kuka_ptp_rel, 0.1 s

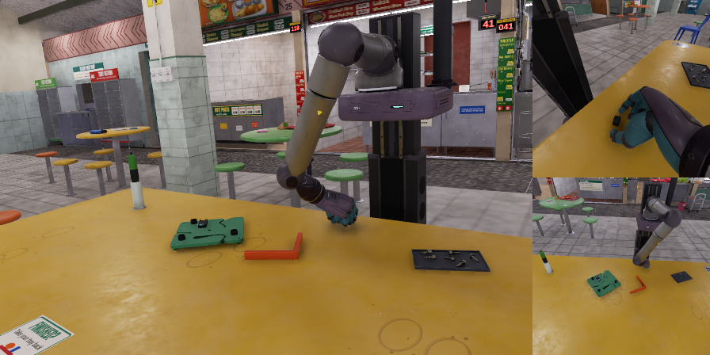R joints -8 87 -27 97 -125 -67 23, 247 -46 15, -53 -17 -83, -30 95 0, 23, tips 15 20 124, 16 72 126, 6 43 74, -10 41 65, -22 39 60. Torso joints 819. Base. Camera 1306 466 421, -79 -58 -22, -57 81 -8

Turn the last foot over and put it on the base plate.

PTP_REL {A1 1.60, A2 -1.34, A3 0.78, A4 2.15, A5 1.77, A6 2.22, A7 -4.62}
GRIP(21.2)
